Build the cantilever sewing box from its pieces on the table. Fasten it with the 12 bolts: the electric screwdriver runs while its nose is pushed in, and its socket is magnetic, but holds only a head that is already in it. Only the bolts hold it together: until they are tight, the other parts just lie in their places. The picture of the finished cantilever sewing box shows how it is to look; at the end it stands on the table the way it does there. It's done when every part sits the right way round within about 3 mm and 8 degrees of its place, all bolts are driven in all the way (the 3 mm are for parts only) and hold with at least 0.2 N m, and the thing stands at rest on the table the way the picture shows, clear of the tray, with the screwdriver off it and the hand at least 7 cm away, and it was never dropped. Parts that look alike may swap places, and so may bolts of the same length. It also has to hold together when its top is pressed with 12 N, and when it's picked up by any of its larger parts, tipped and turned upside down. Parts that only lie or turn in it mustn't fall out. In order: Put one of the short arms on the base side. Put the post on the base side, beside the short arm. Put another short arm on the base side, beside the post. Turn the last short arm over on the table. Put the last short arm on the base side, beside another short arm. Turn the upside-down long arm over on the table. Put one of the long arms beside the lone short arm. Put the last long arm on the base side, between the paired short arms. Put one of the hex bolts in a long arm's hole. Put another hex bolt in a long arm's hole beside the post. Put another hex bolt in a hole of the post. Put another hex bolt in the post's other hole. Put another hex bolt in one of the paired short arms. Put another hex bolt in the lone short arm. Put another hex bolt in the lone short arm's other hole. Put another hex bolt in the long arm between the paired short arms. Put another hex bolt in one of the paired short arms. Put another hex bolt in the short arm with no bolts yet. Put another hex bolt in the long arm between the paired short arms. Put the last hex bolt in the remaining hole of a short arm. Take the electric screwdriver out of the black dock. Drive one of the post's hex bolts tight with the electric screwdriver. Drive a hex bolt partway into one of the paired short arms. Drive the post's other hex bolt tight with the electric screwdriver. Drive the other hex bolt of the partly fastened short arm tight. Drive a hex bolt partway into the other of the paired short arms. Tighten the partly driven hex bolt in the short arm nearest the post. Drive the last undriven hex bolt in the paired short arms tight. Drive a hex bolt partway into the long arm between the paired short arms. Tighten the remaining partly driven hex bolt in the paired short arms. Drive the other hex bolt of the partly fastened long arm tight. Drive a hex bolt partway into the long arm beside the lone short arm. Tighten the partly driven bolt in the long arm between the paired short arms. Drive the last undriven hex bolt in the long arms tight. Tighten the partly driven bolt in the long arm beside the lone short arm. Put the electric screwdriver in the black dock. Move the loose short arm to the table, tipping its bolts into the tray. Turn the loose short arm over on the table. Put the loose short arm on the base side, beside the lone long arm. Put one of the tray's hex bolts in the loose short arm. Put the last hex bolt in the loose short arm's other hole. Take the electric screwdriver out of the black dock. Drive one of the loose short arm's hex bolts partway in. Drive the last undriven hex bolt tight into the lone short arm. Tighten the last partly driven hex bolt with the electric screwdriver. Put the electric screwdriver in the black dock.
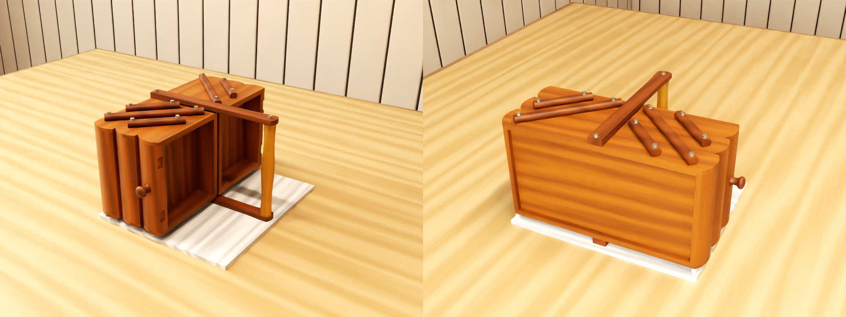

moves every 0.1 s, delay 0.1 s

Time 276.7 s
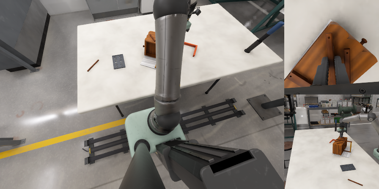C566 R561615412500600500541500409011e520535335

R501502500
R500502500
R500501500
hold
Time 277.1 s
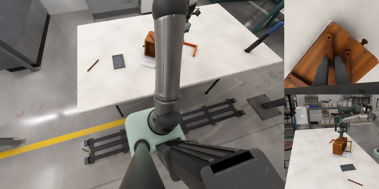C566 R561616412500600500541500409011e520535335

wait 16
R499500500
hold
R499500500
hold
